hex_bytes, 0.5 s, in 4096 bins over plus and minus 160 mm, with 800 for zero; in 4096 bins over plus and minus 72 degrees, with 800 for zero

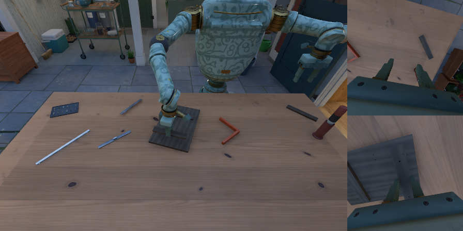R -12 617 534, 0 100 0, -29 0 -96, 29. L 640 441 724, 0 100 0, 100 0 0, 60. Base. Camera 690, 1 69 72, 100 -1 0

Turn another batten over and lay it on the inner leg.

7F57FC899800800800D3C800800800800800800740800800800
